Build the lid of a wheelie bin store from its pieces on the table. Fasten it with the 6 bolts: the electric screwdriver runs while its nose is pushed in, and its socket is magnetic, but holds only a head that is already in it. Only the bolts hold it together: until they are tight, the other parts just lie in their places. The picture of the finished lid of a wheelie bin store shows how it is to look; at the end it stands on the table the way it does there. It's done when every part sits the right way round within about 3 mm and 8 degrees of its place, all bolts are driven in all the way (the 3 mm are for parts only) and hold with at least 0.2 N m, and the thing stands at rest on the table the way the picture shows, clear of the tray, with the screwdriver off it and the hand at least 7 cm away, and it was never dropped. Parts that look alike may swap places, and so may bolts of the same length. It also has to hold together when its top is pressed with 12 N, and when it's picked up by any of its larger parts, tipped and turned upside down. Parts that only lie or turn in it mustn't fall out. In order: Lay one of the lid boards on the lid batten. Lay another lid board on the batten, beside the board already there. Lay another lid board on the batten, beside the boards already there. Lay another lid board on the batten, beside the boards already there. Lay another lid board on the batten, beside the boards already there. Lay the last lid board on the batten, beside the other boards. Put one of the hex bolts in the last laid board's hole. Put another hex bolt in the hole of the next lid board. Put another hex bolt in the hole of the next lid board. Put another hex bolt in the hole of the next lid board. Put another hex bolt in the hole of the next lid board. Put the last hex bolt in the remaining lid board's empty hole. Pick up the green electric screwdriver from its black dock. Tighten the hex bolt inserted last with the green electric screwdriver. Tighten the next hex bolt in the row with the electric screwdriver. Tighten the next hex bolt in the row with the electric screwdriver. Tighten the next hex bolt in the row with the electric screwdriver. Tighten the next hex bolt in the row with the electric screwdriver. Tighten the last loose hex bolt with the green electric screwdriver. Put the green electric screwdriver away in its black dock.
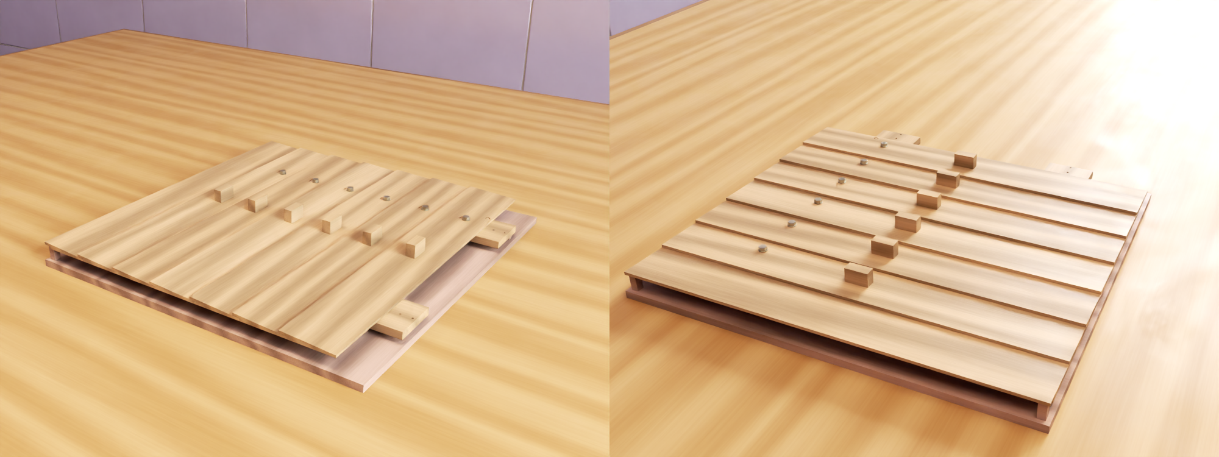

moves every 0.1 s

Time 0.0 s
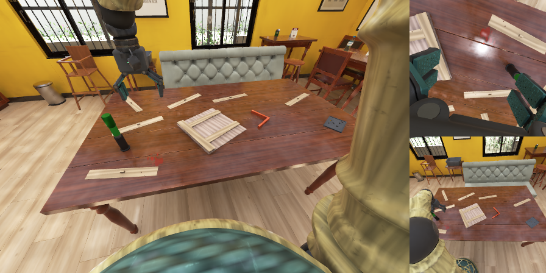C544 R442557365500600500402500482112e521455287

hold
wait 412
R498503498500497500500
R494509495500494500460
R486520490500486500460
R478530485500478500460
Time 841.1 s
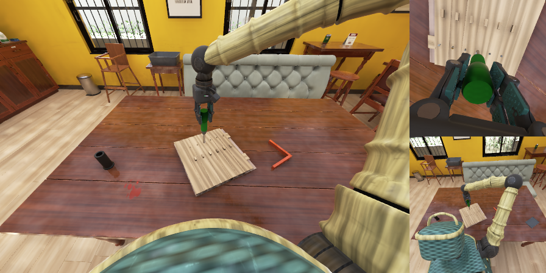C544 R496589376500600500405500468036e594484325

hold
hold
hold
hold
hold
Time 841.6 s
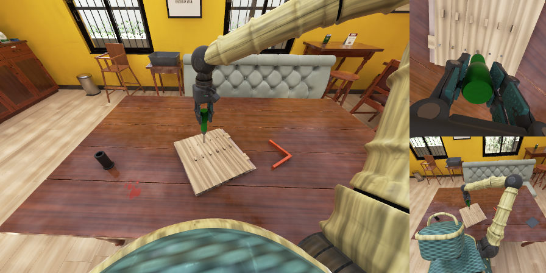C544 R496589376500600500405500468036e594484325

hold
hold
hold
hold
hold
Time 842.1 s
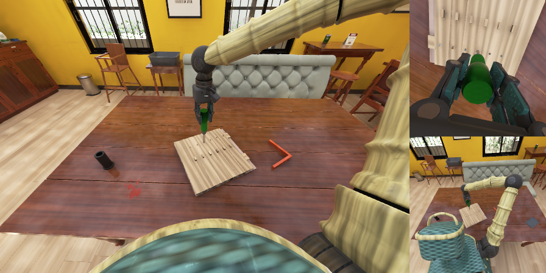C544 R496589376500600500405500468036e594484325

hold
hold
hold
hold
hold
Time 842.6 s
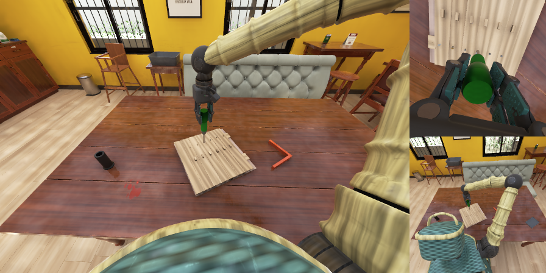C544 R496589376500600500405500468036e594484325

hold
hold
hold
hold
hold
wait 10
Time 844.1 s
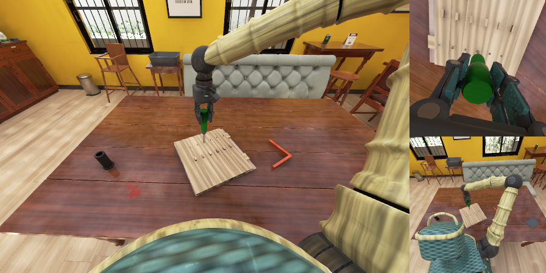C544 R496589376500600500405500468036e594484325

hold
hold
R500496500
R500481500e504497494
R501476501
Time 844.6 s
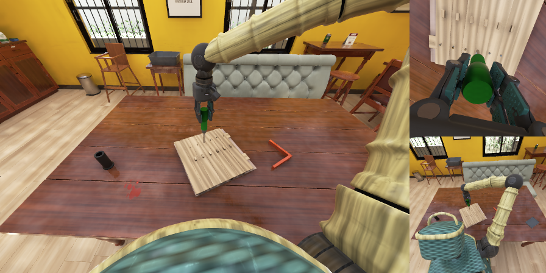C544 R496586376500600500405500468036e595483323

R504483503
R510495507
R517499513
R519498513
R513497509
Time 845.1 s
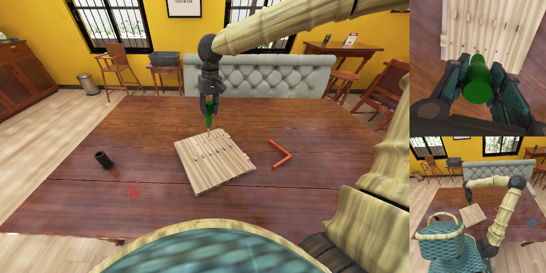C544 R502582381499600500405500468036e600484321

R506497504e506504500
hold
R501499500
hold
hold
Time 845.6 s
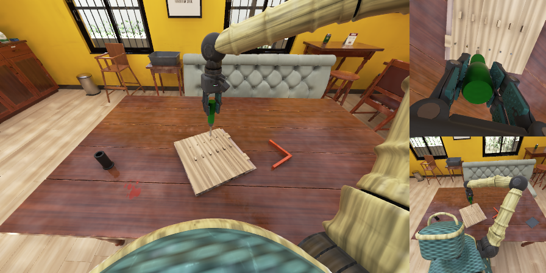C544 R504581382500600501405500468036e601485321

hold
hold
hold
hold
hold
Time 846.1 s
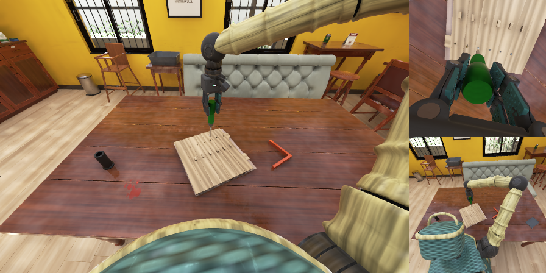C544 R504581382500600501405500468036e601485321

hold
hold
hold
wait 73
R500499499500497500500
R500499498500493500500
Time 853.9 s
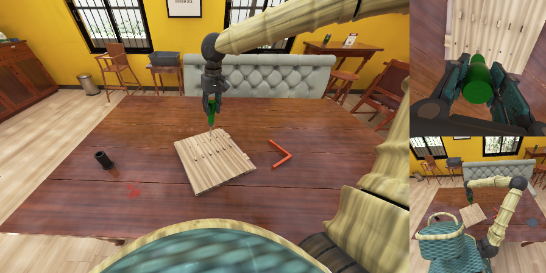C544 R504581382500600501406500466036e602485322

R500500498500489500500
R501500498500487500500
R501501499500485500500
R501501499500485500500
R500501498500485500500e507510506
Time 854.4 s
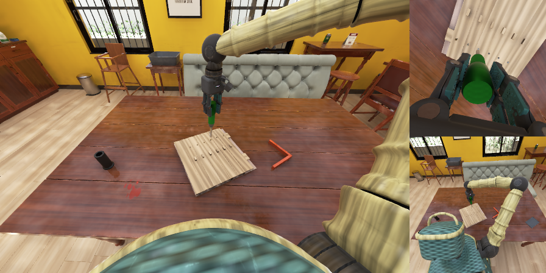C544 R505582381500600500417500445036e604488323

R500500498500485500500
R501501498500487500500
R501501499500490500500
R500501499500494500500
R499503499
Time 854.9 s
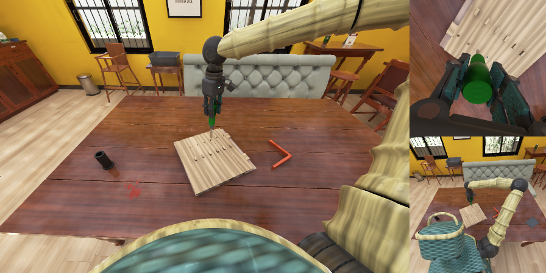C544 R505583381500600500430500429036e607492325

R499504499
R500504500500500500500
R500502500
R500502500
R499501499
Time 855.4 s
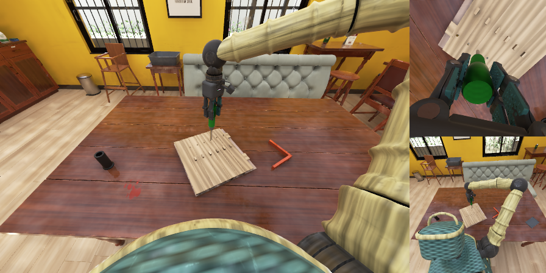C544 R505586381499600500431500428036e607492326

R499501499
hold
R499499499
hold
hold
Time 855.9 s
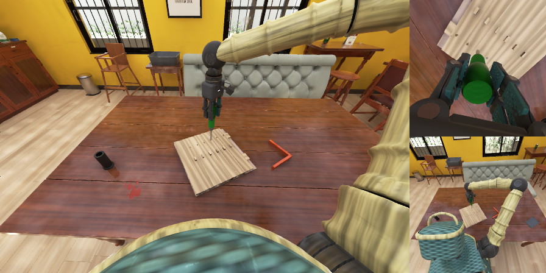C544 R505586380499600500430500428036e606492326

hold
R500500500
hold
hold
hold
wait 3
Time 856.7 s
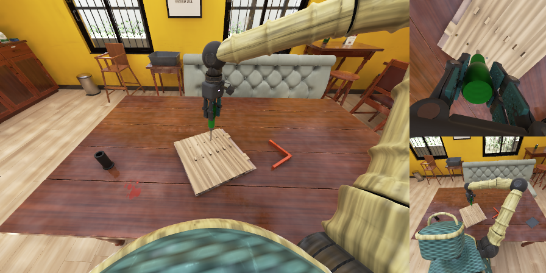C544 R505586380499600500431500428036e606492326

hold
hold
hold
hold
hold
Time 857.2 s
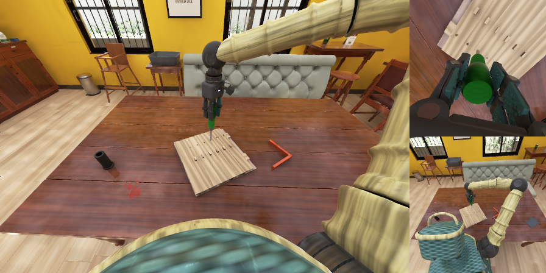C544 R505586380499600500431500428036e606492326

hold
hold
hold
hold
hold
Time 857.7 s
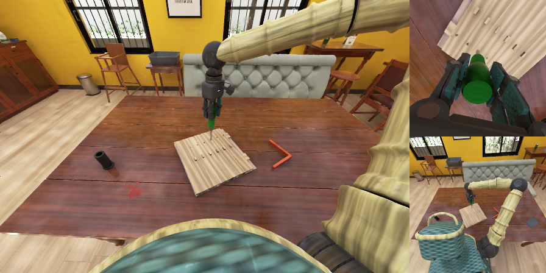C544 R505586380499600500431500428036e606492326

hold
hold
hold
hold
hold
hold
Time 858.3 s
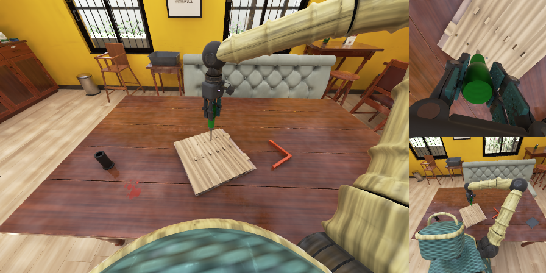C544 R505586380499600500431500428036e606492326

R499502499
R499504499
R499505499
R500505500
R500506500e502505503
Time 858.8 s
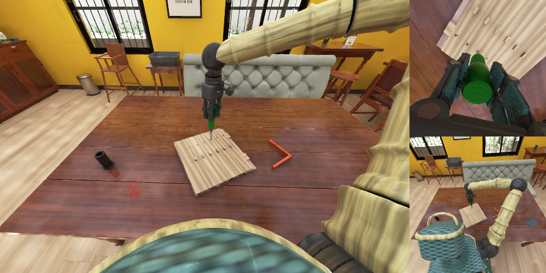C544 R505587380500600500430500428036e606492326

R500505500
R500505500
hold
hold
hold
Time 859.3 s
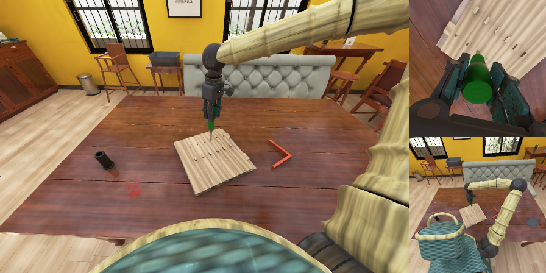C544 R505588380499600500430500428036e606493327

hold
R500505500
hold
hold
hold
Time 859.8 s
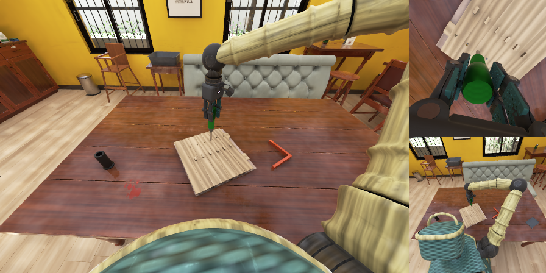C544 R505588380499600500430500428036e606493327

hold
hold
hold
R500505500
hold
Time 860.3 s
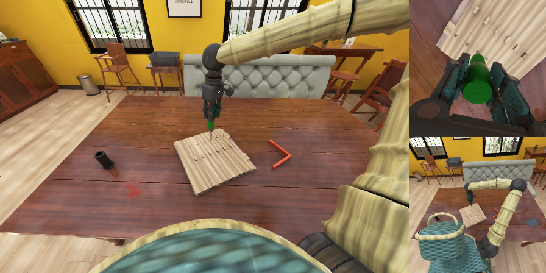C544 R505588380499600500430500428036e606493327

R500505500
hold
hold
hold
hold
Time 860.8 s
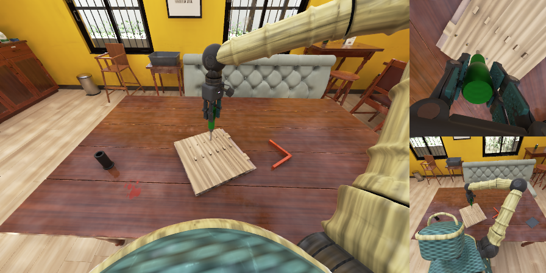C544 R505588380499600500430500428036e606493327

hold
R500505500
hold
hold
hold
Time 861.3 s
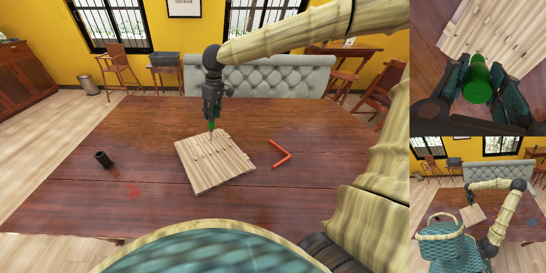C544 R505588380499600500430500428036e606493327

hold
hold
R499505500
hold
hold
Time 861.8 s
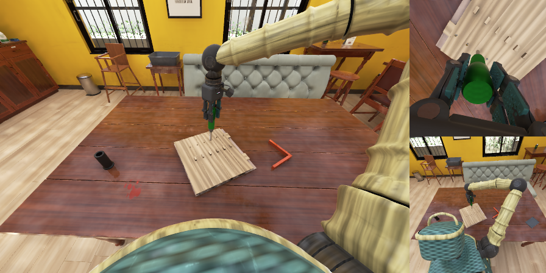C544 R505589380500600500431500427036e606493327

hold
hold
hold
hold
hold
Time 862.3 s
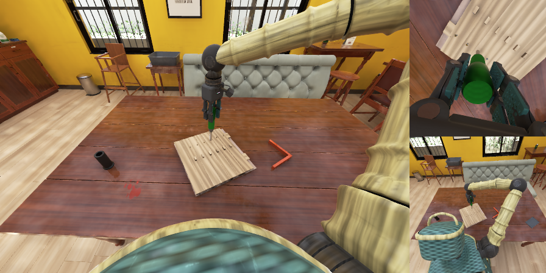C544 R505589380500600500430500428036e606493327

hold
hold
hold
hold
hold
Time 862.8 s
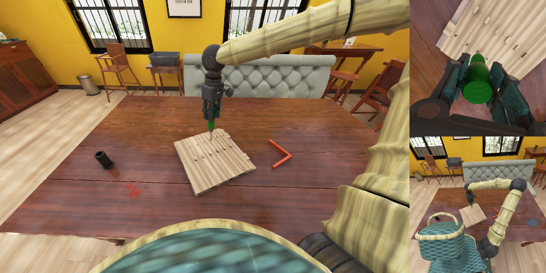C544 R505589380500600500430500428036e606493327

hold
hold
hold
hold
hold
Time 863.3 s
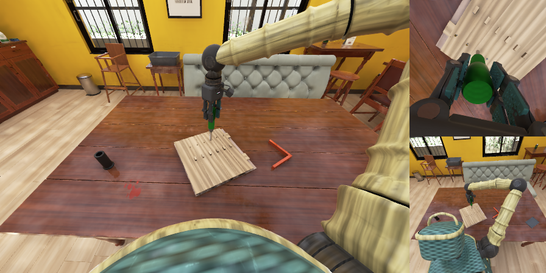C544 R505589380500600500430500428036e606493327

hold
hold
hold
hold
hold
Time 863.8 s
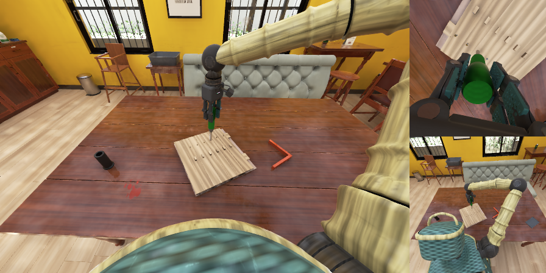C544 R505589380500600500430500428036e606493327

hold
hold
hold
hold
hold
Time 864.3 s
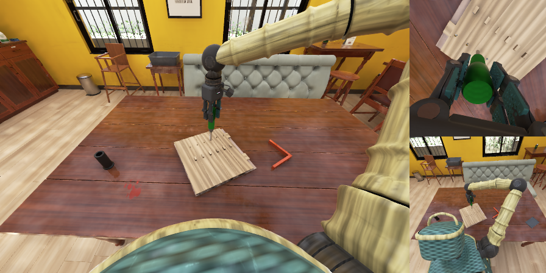C544 R505589380500600500430500428036e606493327

hold
hold
hold
hold
hold
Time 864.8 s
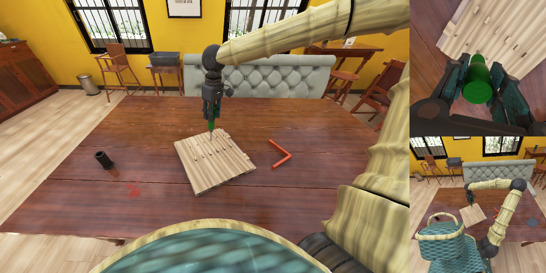C544 R505589380500600500430500428036e606493327

hold
hold
hold
hold
hold
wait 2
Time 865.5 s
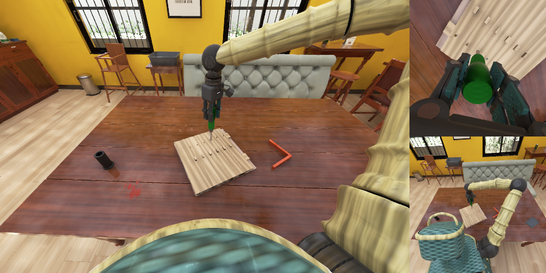C544 R505589380500600500430500428036e606493327

hold
hold
hold
hold
hold
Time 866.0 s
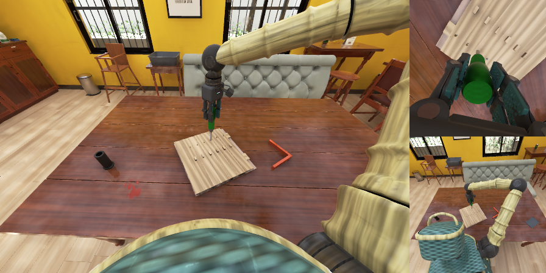C544 R505589380500600500430500428036e606493327

hold
hold
hold
hold
hold
